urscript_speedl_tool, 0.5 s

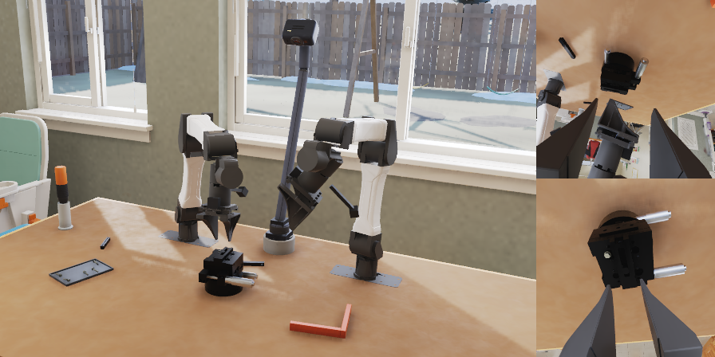R -107 579 1423, -4 98 -20, 96 -2 -28, 34. L 83 503 1343, -58 79 18, -30 0 -95, 64. Camera 728, 1 28 96, 100 -2 0

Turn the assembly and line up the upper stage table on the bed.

speedl(in_tool([0.005, 0.003, 0.029, 0.02, 0.00, 0.04]), a=5) # right
rq_move(139) # right
speedl(in_tool([0.000, 0.000, 0.000, 0.00, 0.00, 0.00]), a=5) # left
rq_move(39) # left
